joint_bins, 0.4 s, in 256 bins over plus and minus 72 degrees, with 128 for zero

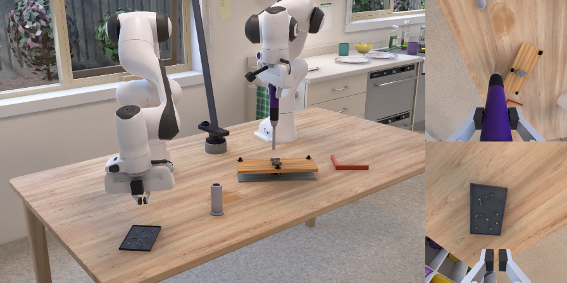R joints -35 20 2 123 5 41 0, 530 -659 138, -1 9 -100, 60 80 7, 6. L joints 9 24 47 87 -18 77 -48, 513 -116 377, 0 1 -100, -97 26 1, 30. Camera 1762 -1279 768, -77 55 -31, 59 81 -2

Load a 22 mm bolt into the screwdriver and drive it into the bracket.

129 131 125 127 122 122 128 26 128 128 128 128 128 128 128 0
